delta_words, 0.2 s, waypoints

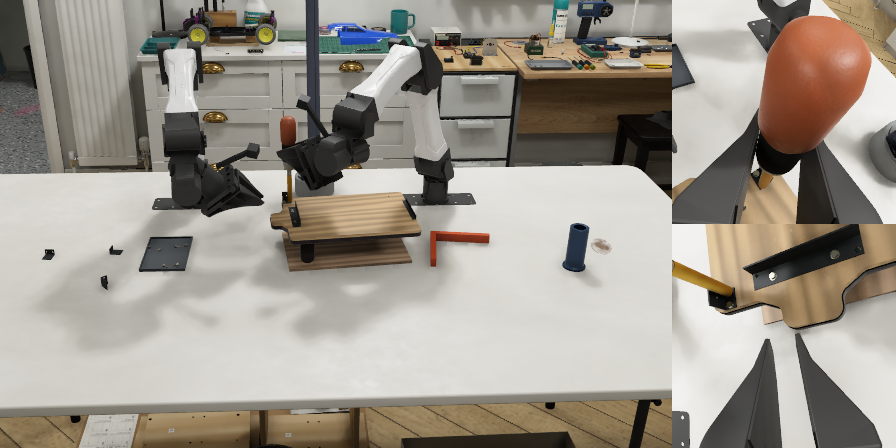R -161 705 1549, 61 72 32, 15 29 -94, 17. L -106 629 1630, -74 45 50, 56 -1 83, 29. Camera 835, 0 44 90, 100 0 0

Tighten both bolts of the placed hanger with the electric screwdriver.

R right 0 tipaway 0 open 1 L right 0 close 10
